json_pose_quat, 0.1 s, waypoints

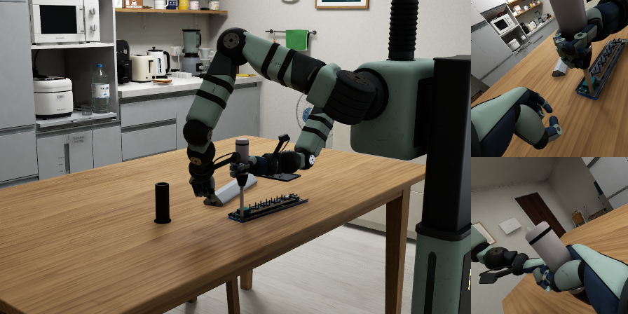R 420 190 928, -33 94 -1, 94 33 3, 0, tips 13 41 100, 18 43 103, 4 30 97, -10 37 99. L 451 256 842, -13 -28 -95, -91 42 0, 2, tips 15 -28 90, 15 -50 91, 5 -37 62, -9 -34 55. Base. Camera -614 1399 1326, 63 -74 -23, -76 -65 1
{"right": {"position": [0.420, 0.190, 0.928], "rotation": [0.568, -0.403, -0.586, -0.415], "gripper": 0.000, "thumb": [0.013, 0.041, 0.100], "index": [0.018, 0.043, 0.103], "middle": [0.004, 0.030, 0.097], "ring": [-0.010, 0.037, 0.099]}, "left": {"position": [0.451, 0.256, 0.842], "rotation": [0.134, 0.533, -0.831, 0.084], "gripper": 0.002, "thumb": [0.015, -0.028, 0.090], "index": [0.015, -0.050, 0.091], "middle": [0.005, -0.037, 0.062], "ring": [-0.009, -0.034, 0.055]}, "base": [0.000, 0.000, 0.000]}

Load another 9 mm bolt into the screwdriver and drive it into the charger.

{"right": {"position": [0.421, 0.189, 0.924], "rotation": [0.567, -0.405, -0.582, -0.418], "thumb": [0.022, 0.064, 0.086], "index": [0.016, 0.019, 0.087], "middle": [0.004, 0.028, 0.096], "ring": [-0.009, 0.035, 0.098]}, "left": {"position": [0.452, 0.256, 0.842], "rotation": [0.134, 0.530, -0.833, 0.083], "ring": [-0.009, -0.034, 0.054]}}
